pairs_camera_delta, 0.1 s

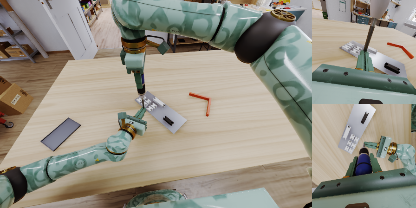R -60 -84 418, 0 62 78, -1 78 -62, 33. L -64 32 548, 36 -58 73, 93 29 -23, 1. Base. Camera 520, 0 -63 -78

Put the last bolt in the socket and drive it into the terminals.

R: position x=+0 y=-1 z=-1 rotation rx=+0.1 ry=+0.3 rz=-0.1 grip=-10 | L: position x=+0 y=+1 z=+0 rotation rx=+0.0 ry=+0.0 rz=+0.0 grip=-1 | base forward=+0 left=+0 turn_left=+0.0
